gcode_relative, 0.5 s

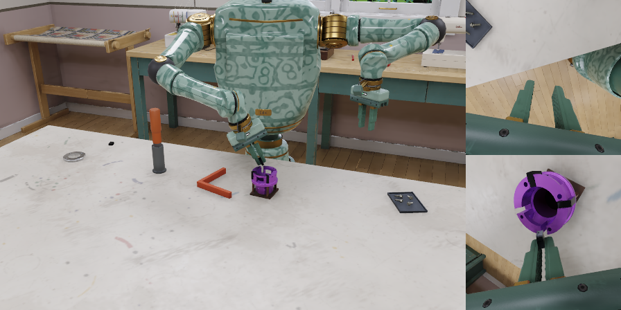R 482 27 90, -15 41 -90, 31 -85 -44, 7. L 354 350 173, 0 1 -100, -68 -73 0, 27. Base. Camera 1846 183 705, -90 -16 -40, -17 99 -1

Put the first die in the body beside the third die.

T1 G91 G1 X0.5 Y-1.1 Z-6.3 A-0.2 B-0.1 C0.0 S0.4
